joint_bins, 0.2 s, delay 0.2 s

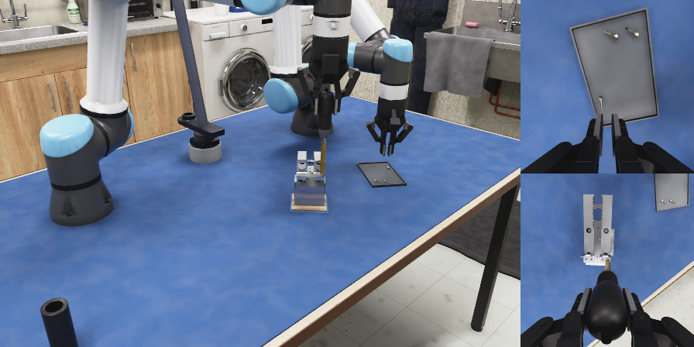R joints 32 13 86 97 88 -103, 468 9 277, -4 2 -100, 71 71 -1, 35. L joints -7 -3 139 136 90 124, 427 334 67, 0 0 -100, -75 -66 0, 10. Camera 1119 -760 592, -68 59 -44, 66 75 -1

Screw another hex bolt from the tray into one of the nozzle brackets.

128 128 128 128 128 128 0 128 128 128 128 128 128 30
